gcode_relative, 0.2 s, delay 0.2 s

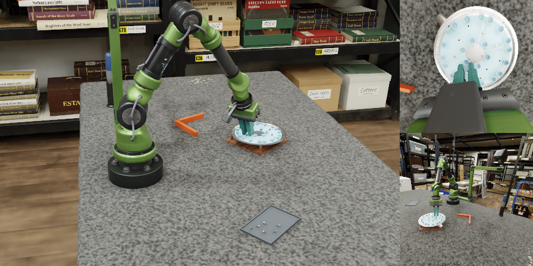R 402 137 814, 27 26 -93, 73 -68 2, 12. Camera -90 -1337 1534, 19 88 -43, 98 -21 1

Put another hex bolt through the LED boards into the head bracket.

G91 G1 X3.0 Y-8.6 Z20.4 A0.0 B0.0 C-1.0 S12.1
